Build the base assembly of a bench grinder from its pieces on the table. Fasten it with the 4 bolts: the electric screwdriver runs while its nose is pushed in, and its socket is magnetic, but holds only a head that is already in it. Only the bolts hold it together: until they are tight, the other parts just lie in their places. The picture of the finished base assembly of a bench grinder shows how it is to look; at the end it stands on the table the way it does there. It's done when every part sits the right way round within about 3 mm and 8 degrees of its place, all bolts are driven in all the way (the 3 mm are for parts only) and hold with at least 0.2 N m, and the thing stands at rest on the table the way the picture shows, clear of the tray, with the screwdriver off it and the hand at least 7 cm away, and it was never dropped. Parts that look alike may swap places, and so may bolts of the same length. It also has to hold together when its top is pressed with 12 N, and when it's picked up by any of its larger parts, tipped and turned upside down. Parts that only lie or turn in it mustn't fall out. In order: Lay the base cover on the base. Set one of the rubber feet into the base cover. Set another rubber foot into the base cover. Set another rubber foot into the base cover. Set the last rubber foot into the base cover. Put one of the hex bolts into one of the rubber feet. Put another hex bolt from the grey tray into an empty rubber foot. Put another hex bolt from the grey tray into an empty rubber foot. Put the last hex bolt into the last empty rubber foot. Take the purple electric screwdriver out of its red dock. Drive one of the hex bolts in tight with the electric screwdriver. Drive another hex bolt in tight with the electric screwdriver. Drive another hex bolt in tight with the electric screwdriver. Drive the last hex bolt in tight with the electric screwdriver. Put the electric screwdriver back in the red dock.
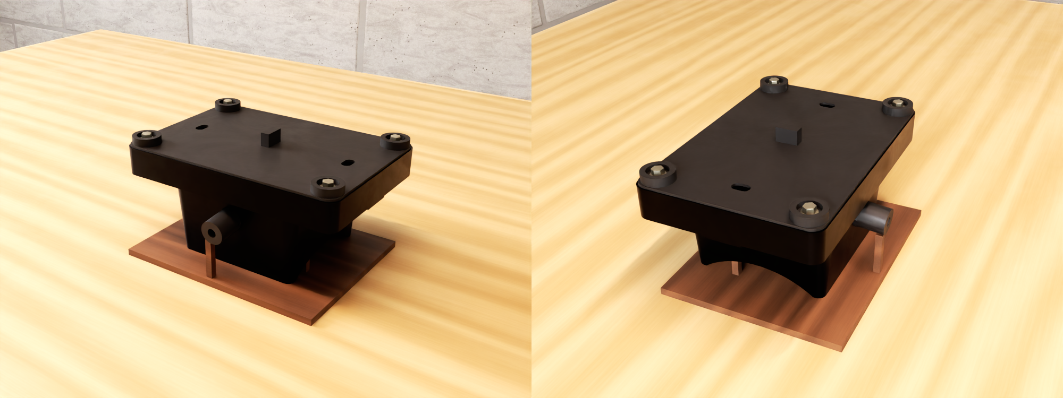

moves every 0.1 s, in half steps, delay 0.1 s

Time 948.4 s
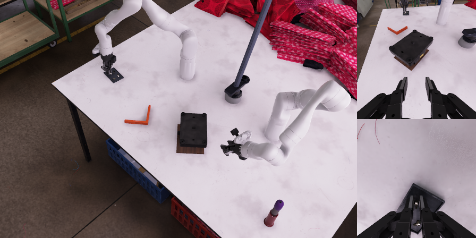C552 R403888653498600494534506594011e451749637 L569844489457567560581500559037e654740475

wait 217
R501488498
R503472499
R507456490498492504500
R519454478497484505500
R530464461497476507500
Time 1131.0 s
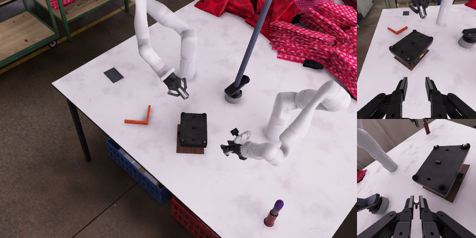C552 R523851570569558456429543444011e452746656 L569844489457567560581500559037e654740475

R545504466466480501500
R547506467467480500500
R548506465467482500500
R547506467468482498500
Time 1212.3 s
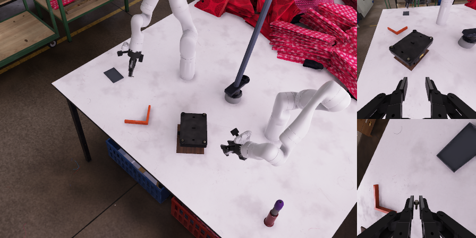C552 R443864623481591463502538592011e493722665 L569844489456567560581500559037e654740475

R536484466485462499500
R536484466483462498500
R534484467484464497500
R536484466484464497500e476512526
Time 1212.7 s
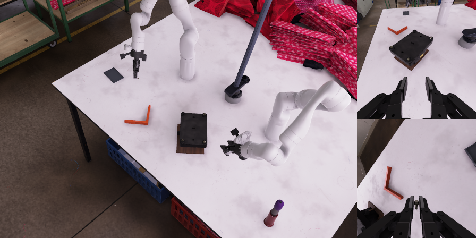C552 R450860616493586450477548585011e492723670 L569844489456567560581500559037e654740475

R536484466487462496500
R534484466487462496500
R536486466487464494500
R536486466486464493500
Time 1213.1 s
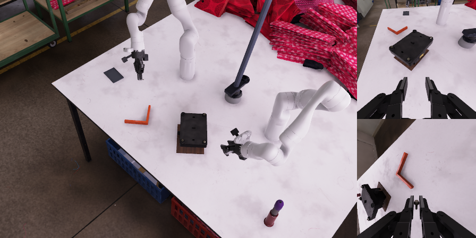C552 R458857609510581442458556571011e488725674 L569844489457567560581500559037e654740475

R536486466486462491500
R535486468488462492500
R538486467489464490500
R538488467489464490500
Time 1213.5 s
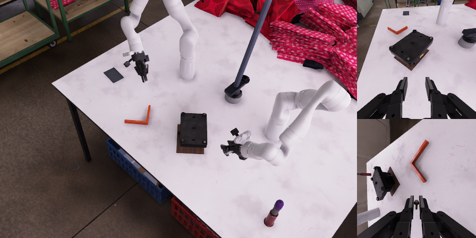C552 R465854603530574440444564553011e479729675 L569844489457567560581500559037e654740475

R538490467490462488500
R538490467490462488500
R538490467491464487500
R538492467493464488500
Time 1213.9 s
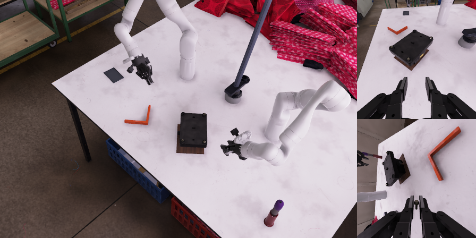C552 R473851596551567446438572532011e469734672 L569844489457567560581500559037e654740475

R537494469491464491500
R537496469489466495500
R535496468486472506500
R534496466481478517500
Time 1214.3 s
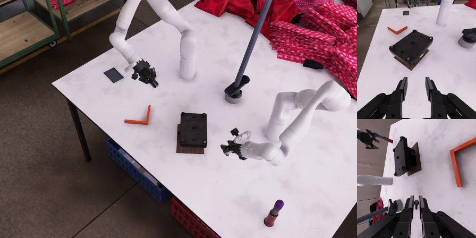C552 R480850590566561456437577511011e458741666 L569844489457567560581500559037e654740475

R536498466475482524500
R534498466472484522500
R534498466470486521500e496506522
R534500467469486518500
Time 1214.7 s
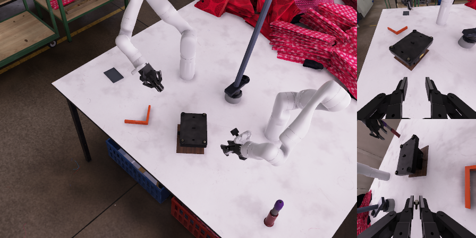C552 R488850582563563454426566488011e459740665 L569844489457567560581500559037e654740475

R534504467469484518500
R534504467468484516500
R536504466467484513500
R536504466465484512500
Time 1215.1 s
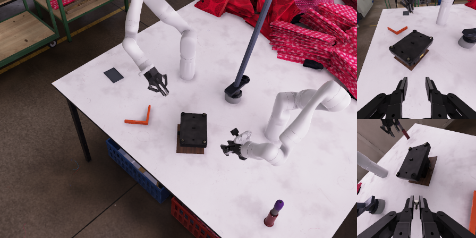C552 R495850575562559448422551465011e454745669 L569844489457567560581500559037e654740475

R536504466464484509500
R534504466465484508500
R536504466464484505500
R536504466464484505500
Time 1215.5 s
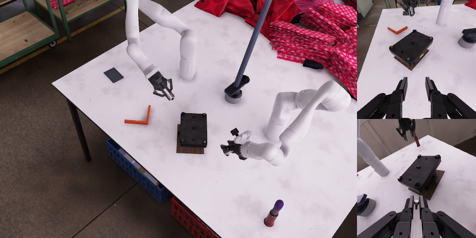C552 R503851568565550442424535445011e443758672 L569844489457567560581500559037e654740475

R536504466463484502500
R536506466464484500500
R536506466466484497500
R535506468466484497500
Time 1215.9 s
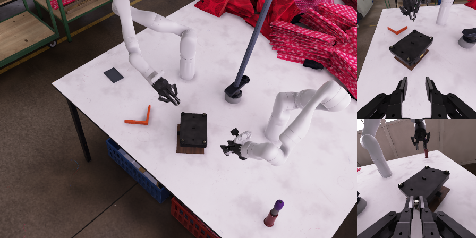C552 R511853561571535440432517429011e430780671 L569844489457567560581500559037e654740475

R531512473465484494500
R524518478466484492500
R515524487471486491500
R509524495478488494500
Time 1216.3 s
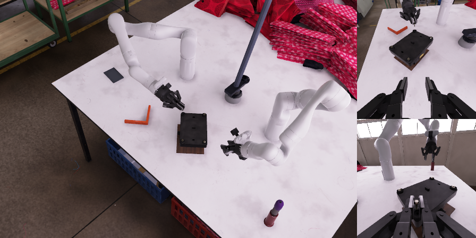C552 R516855555580517442441501419011e422808667 L569844489457567560581500559037e654740475

R503516499488494497500
R500506500
hold
R500500500
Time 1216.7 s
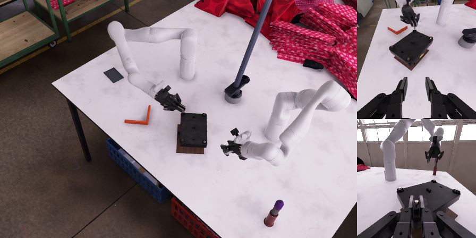C552 R517858555582511444444497417011e420820665 L569844489457567560581500559037e654740475

hold
hold
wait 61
R500504500
R498510499
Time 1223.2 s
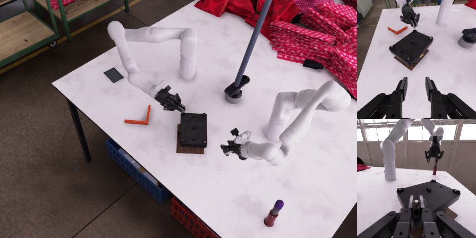C552 R517858555582511444444497417011e420820665 L569844489457567560581500559037e654740475

R498512499
R498508499
R500506500
R498506499
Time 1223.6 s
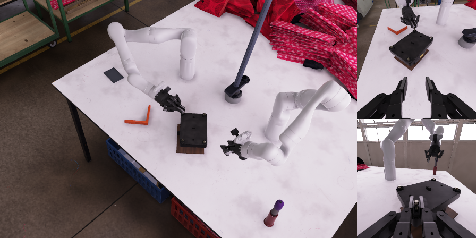C552 R517860555582511444444497417011e420821665 L569844489457567560581500559037e654740475

R500506500
hold
hold
hold
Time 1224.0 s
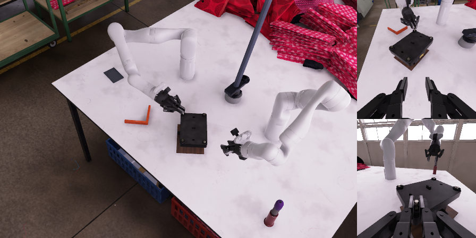C552 R517861555582511444444497417011e420822665 L569844489457567560581500559037e654740475

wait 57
R501500498
R501502498
R500504500
Re500498496
R500504500
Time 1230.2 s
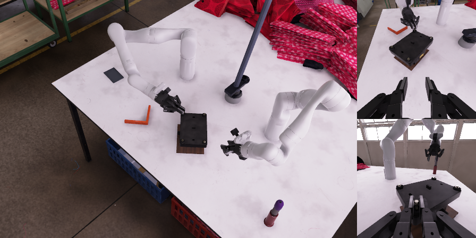C552 R517862555582511444444497417011e420822665 L569844489457567560581500559037e654740475

hold
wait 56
R500502500
R500498500
hold
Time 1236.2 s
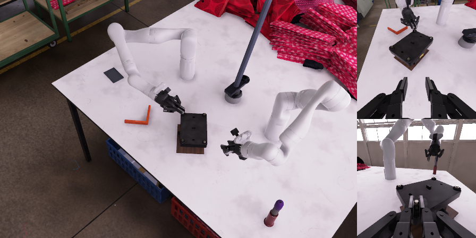C552 R517862555582511444444497417011e420822665 L569844489457567560581500559037e654740475

hold
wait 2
R498504499
R498506499
hold
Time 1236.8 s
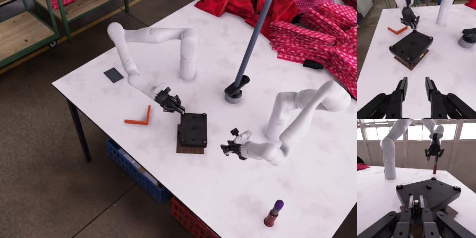C552 R517862555582511444444497417011e420822665 L569844489457567560581500559037e654740475

hold
hold
hold
hold
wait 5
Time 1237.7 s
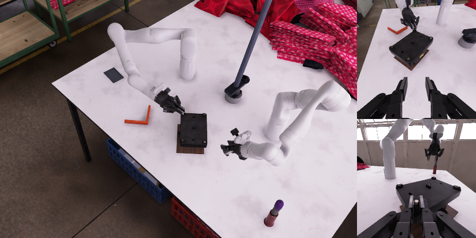C552 R517862555582511444444497417011e420822665 L569844489457567560581500559037e654740475

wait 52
R500502500
R500504500
R500506500
hold
R500504500
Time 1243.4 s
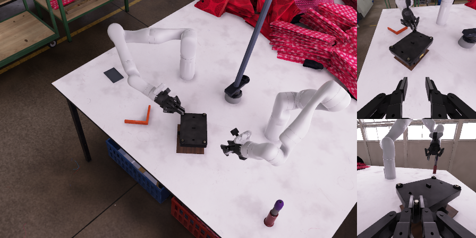C552 R517863555582511444444497417011e420823665 L569844489457567560581500559037e654740475

hold
hold
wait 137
R500500500500500500515 L500496500
R500500500500500500510 L501482498
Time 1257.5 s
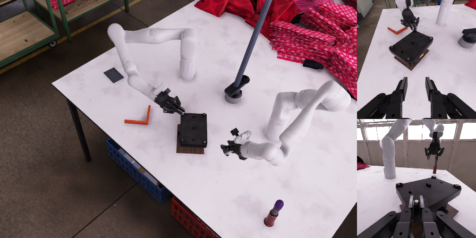C552 R517863555582511444444497417011e420823665 L569844489457567560581500559037e654740475

R500496500 L505470489498500499504
R499484502 L519464469492504494500
R494470504501498503500 L533464449487508489503
R483462507506500510500 L545464431482510487500
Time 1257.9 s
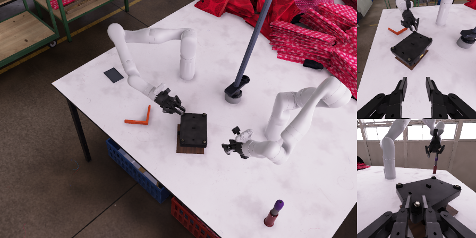C552 R517862555582511444444497417021e420822665 L570839486458569559582500558042e654737479

R471462510512500517500 L552468421480510486500
R462462515517500524500 L555468418478512485500
R456466517520500527500 L558470417478512485504
R453470519520500527500 L558472417478512485500
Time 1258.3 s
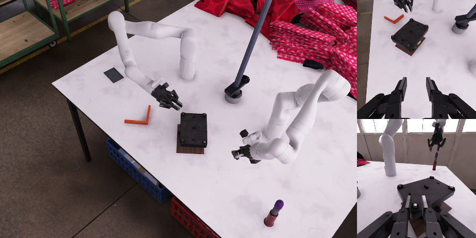C552 R511854557580524445444497417021e423799666 L580832471469580551585500552040e654734483

R448474519520500527500 L559478415476512486506
R448476519520500527500 L559486415476512486500
R448478519520500527500 L559490415476512486500
R448482519521500526500 L557494414476512486500
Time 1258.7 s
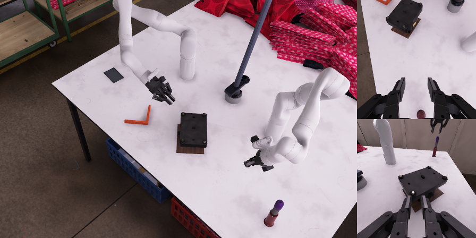C552 R501848561573548450445498417021e435768666 L592827454480590538589501545046e653733485

R450486516517500524500 L558498413475512488504
R463492513513498520500 L558504413475512488500
R476496508510500512500 L561508412477510489500
R489498504506500505500 L559510411476510490500
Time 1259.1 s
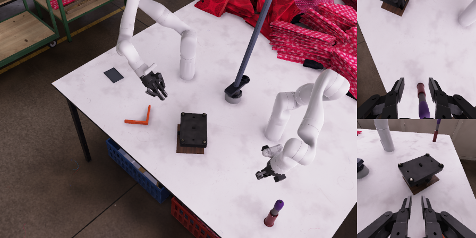C552 R491845565563565457445499417021e448751664 L604826436490597523593500538050e653734483

R497500501 L558512413474510490503
L551512422476510490500
L542512436479508492500
L528518460485506495500
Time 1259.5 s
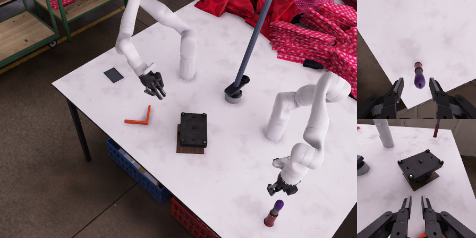C552 R490845565561567459445500417021e450748663 L615828419497600507595500531053e654735482

L511520483490504497500
hold
L503502499496502498504
L500500500
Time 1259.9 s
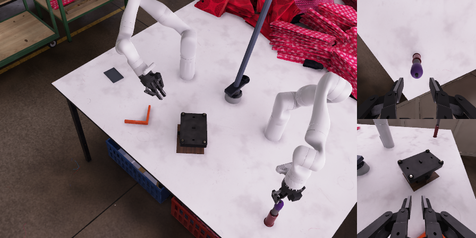C552 R490845565562567459445500417021e450748663 L619831413500600500596500528053e655735482

L499500502500500500500
L499500502500500500497
L500500500500500500500
hold
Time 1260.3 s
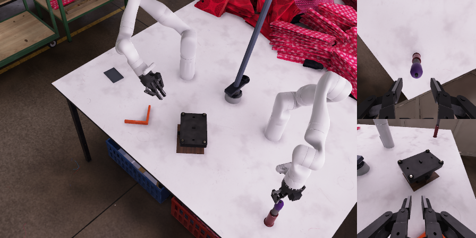C552 R490845565562567459445500417021e450748663 L619831414500600500596500528057e655735482

hold
hold
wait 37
L500510500
L499524502
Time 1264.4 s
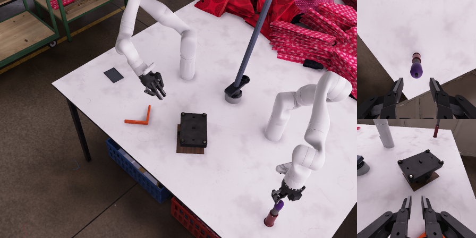C552 R490845565562567459445500417021e450748663 L619831414500600500596500528054e655735482

L500540504
L500546504
L499548502
L500548500
